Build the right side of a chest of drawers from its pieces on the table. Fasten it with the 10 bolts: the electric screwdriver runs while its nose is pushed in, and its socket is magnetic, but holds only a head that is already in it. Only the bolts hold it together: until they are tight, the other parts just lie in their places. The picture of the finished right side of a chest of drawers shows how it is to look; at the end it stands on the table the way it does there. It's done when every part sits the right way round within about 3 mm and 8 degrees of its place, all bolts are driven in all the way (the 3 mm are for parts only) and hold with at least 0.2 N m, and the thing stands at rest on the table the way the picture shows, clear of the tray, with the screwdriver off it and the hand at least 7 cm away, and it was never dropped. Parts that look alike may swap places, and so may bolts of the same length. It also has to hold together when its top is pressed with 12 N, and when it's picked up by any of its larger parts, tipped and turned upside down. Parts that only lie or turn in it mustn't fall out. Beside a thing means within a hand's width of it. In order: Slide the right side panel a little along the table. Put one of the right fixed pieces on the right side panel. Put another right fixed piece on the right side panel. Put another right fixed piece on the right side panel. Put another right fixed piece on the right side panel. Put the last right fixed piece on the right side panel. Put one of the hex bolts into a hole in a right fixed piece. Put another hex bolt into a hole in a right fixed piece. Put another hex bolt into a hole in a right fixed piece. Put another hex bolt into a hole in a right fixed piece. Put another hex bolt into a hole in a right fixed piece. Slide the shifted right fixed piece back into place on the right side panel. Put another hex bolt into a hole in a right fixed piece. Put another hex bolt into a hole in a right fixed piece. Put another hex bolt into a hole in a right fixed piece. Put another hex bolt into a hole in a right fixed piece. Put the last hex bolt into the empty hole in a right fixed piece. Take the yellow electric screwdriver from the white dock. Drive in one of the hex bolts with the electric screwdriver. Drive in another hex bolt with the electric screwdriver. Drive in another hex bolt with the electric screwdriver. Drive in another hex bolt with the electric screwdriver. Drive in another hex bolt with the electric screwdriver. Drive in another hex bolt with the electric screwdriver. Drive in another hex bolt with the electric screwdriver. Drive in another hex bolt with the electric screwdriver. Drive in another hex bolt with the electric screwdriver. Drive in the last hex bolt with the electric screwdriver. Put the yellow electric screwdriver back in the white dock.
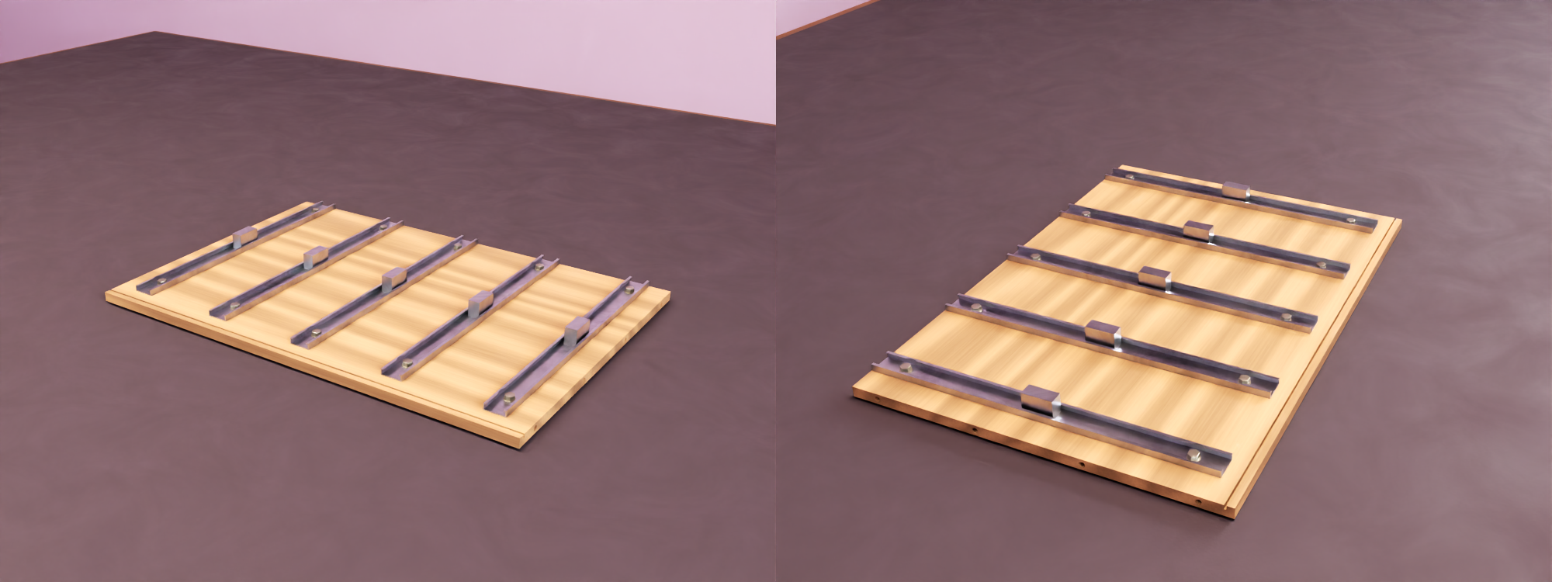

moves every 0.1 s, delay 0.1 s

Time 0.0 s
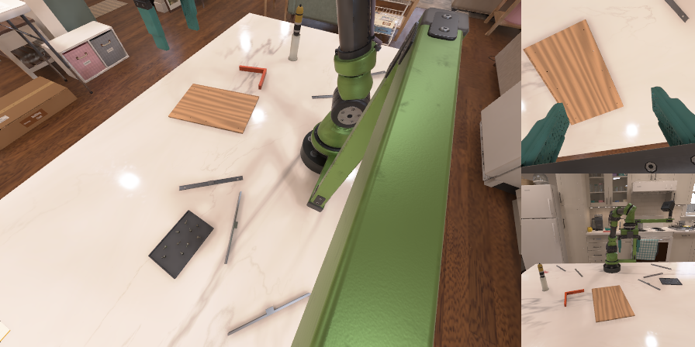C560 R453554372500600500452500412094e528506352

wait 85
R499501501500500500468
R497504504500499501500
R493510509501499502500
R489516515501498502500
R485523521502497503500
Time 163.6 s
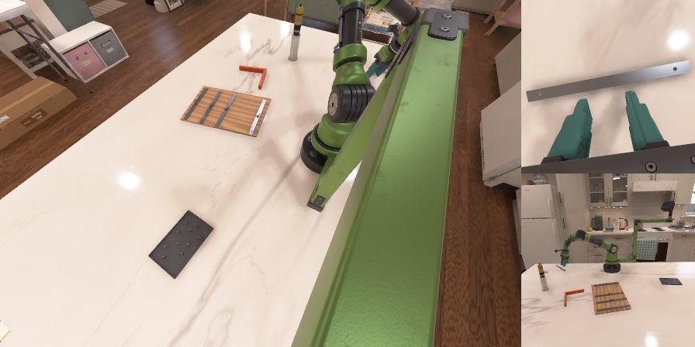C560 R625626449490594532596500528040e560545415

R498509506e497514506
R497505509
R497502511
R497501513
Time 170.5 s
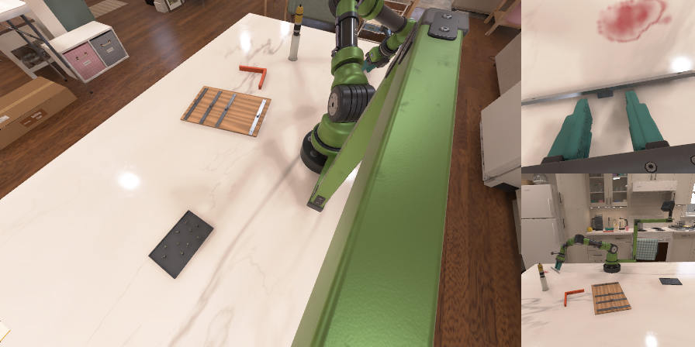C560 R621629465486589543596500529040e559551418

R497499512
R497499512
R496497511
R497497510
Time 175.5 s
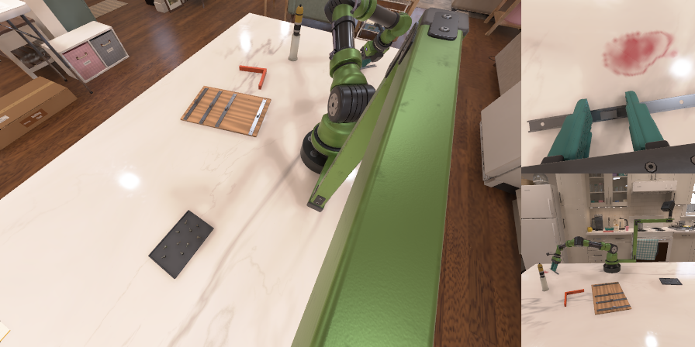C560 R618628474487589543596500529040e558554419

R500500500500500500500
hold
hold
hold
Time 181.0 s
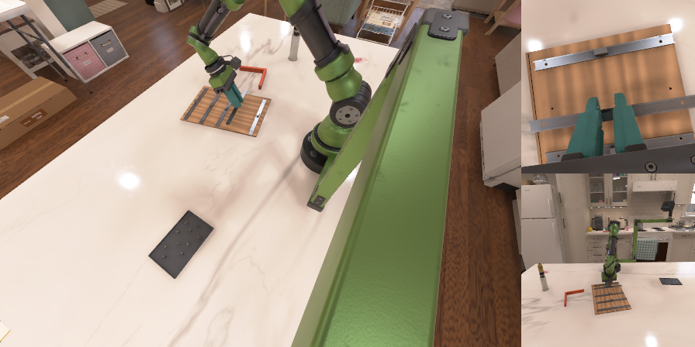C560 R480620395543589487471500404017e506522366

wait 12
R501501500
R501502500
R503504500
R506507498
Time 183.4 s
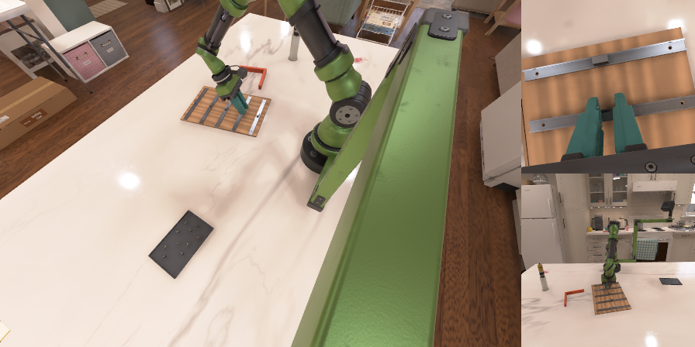C560 R485626393543589487471501404017e506523366

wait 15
R499499501500499500500
hold
hold
hold
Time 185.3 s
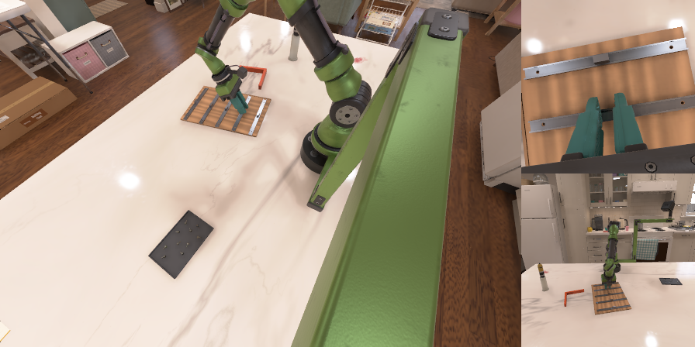C560 R485626394543589488472501404017e506523366

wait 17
R500500500500500500517
hold
hold
hold
hold
hold
hold
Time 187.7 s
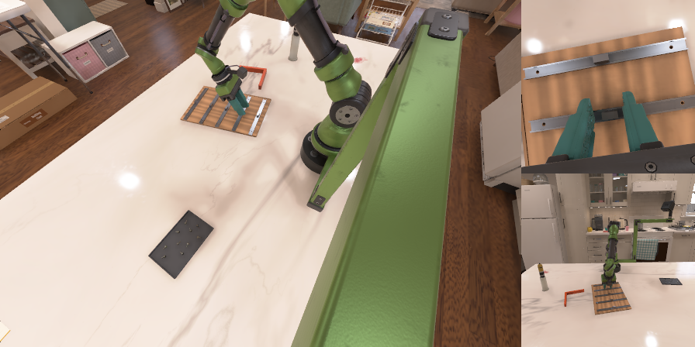C560 R485626394543589488472501404034e506523366

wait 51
R500500501500500500540
R500499500500500500540
R499496500500500500540
R498491497500500500540
R497487492500500500540
R495484483500501501540
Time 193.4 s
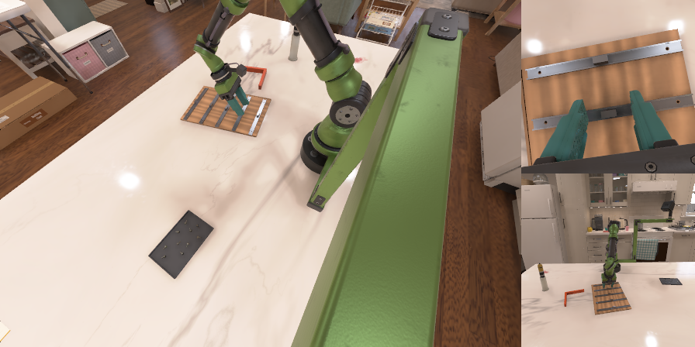C560 R484623393543589488472501404056e507522366

R492481474500502501531
R489480465500503501500
R486481458501503502500
R485483454501503502500
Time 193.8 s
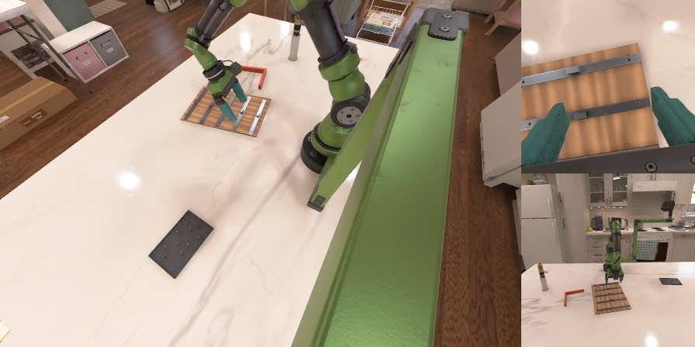C560 R480616381541590487469500405094e510517360

R484484452500503502500
R484485452500503502500e505494479
R484486454500503502500
R484488454501504502500
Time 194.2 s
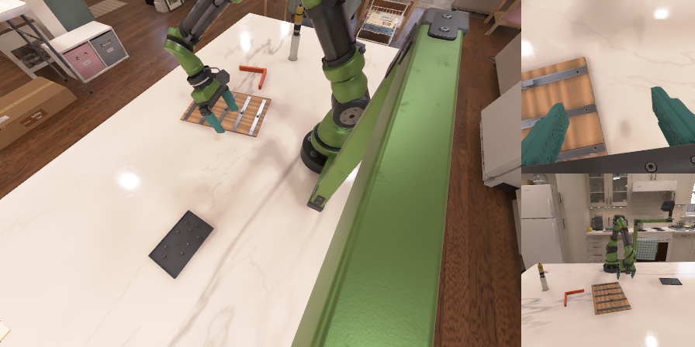C560 R474609360538592486465500406094e514513352

R484491452501504502500
R484493450500503502500
R485493450500503502500
R486494451501503502500
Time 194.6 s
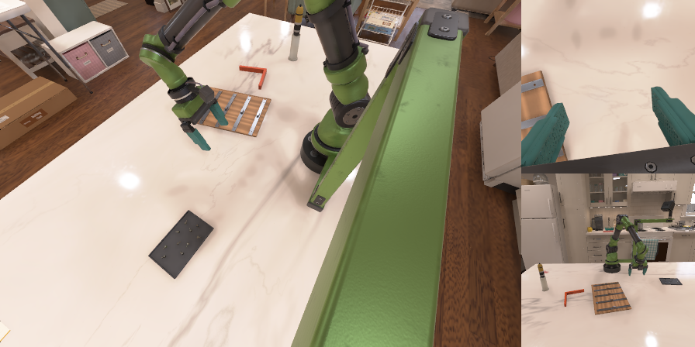C560 R467605340534593486460500408094e514512345

R486496451501504503500
R485497451500504503500
R485496451500503502500
R484497451501503502500
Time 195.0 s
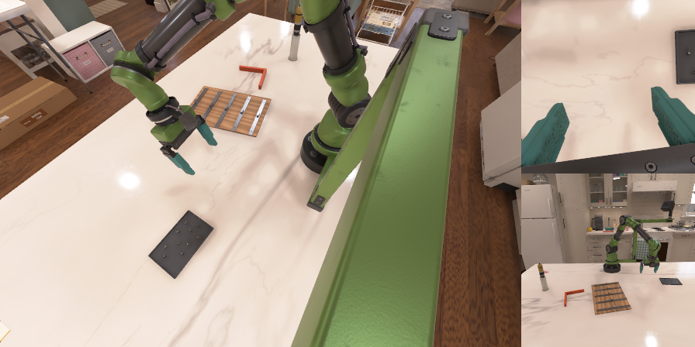C560 R461603319530594485455500410094e513514338

R483498452501503503500
R483500451501503503500
R484502451501504502500
R484504450501504502500
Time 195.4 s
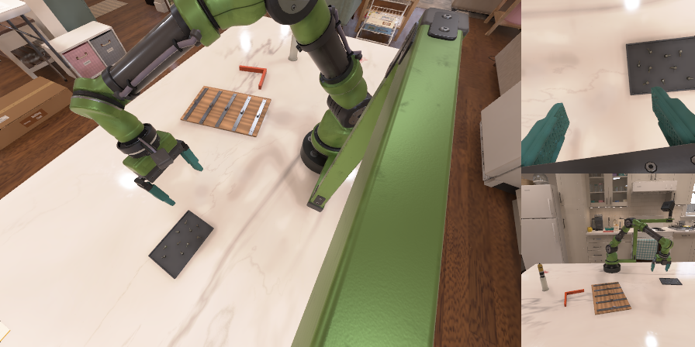C560 R453602298527595486451501413094e508519330

R483505451500503503500
R484504455500503503500
R487503462501503502500e487522484
R491503471
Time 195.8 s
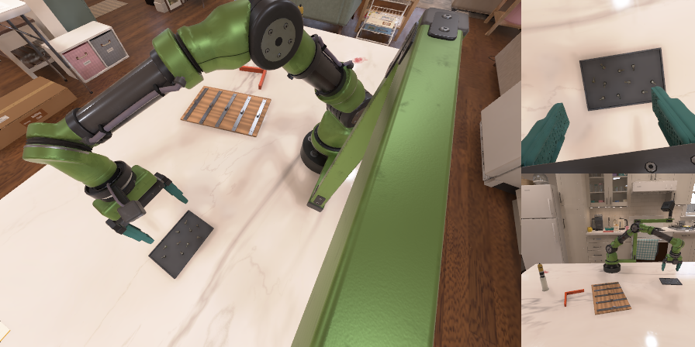C560 R447604278523596486447500415094e502528320

R494503481500502501500
R497502490
R498501496
hold
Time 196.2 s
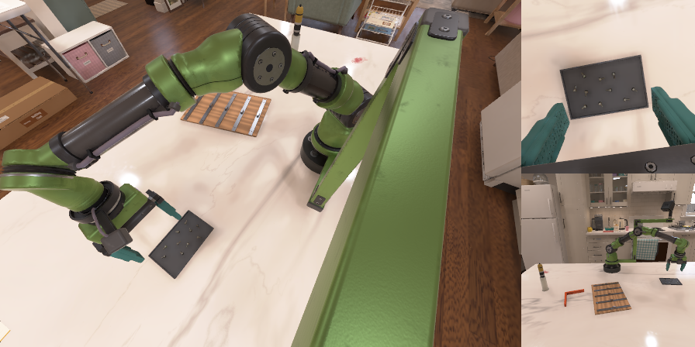C560 R445605270522597486445500416094e499534315

R500500500
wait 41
R500500500500500500460
R503502501499497499460
R506504502498494498460
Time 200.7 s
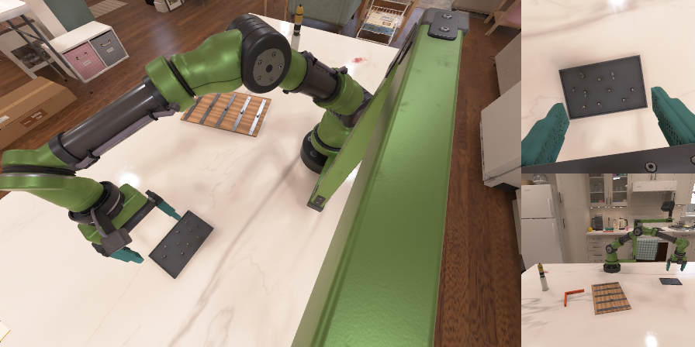C560 R445605270522597486446500416093e499534315

R512510502497488495460
R518517503496481492460
R523525506496476489469
R525529508497474488500
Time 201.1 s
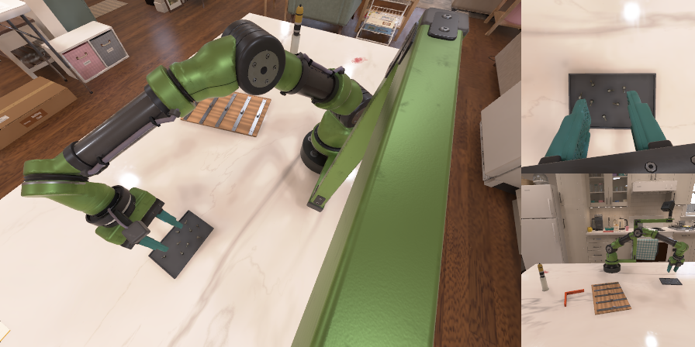C560 R451611272533593487465500406036e497536316

R523529508498477489500
R518527506499482491500
R512521504500489495500
R506513501500495498500
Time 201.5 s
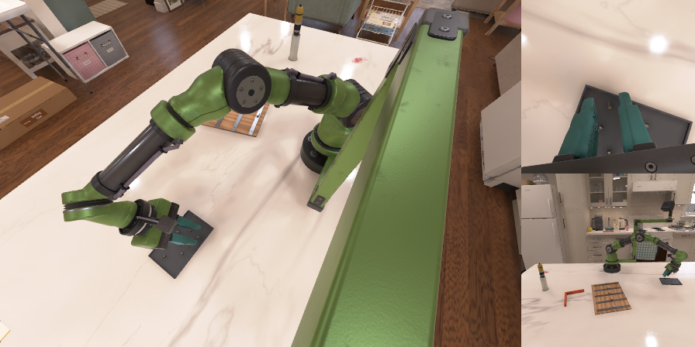C560 R460622275549587498495500400026e493544315

R502505500
R500502500
hold
R500500500
hold
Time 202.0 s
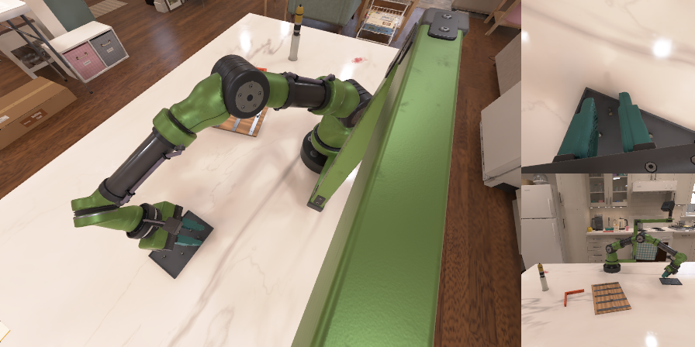C560 R461625275550587499497500400026e492545314

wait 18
R500500500500500500495
hold
R500501500
R500502500
R501503500
R501503501500499500495
R500503501
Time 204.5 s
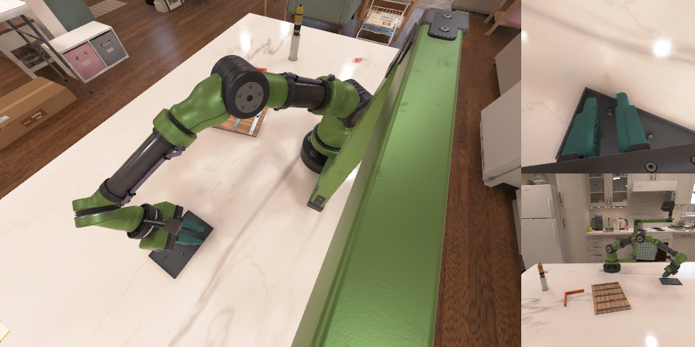C560 R461625275550587499497500400021e492546314

R500503500500499500495
R500503500
R500504499
R500505499
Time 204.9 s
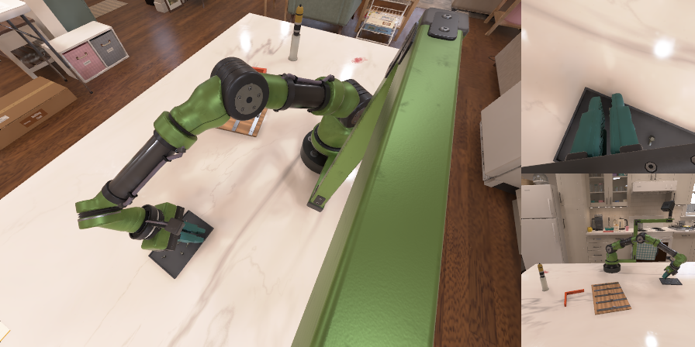C560 R461627275550587500499500400011e492546314

R500505499
R500503500
hold
R500501501500500500497
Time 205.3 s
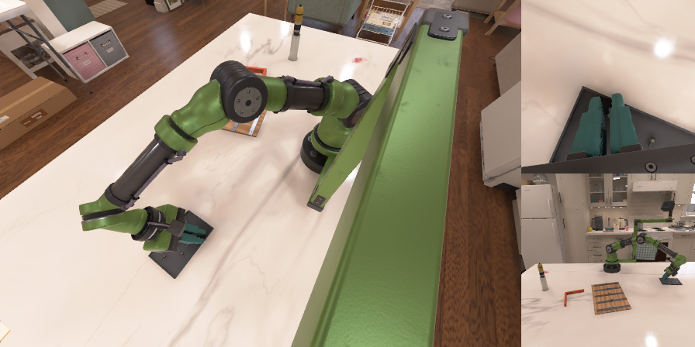C560 R461629275550587500499500400011e492547314

hold
R500500500
hold
hold
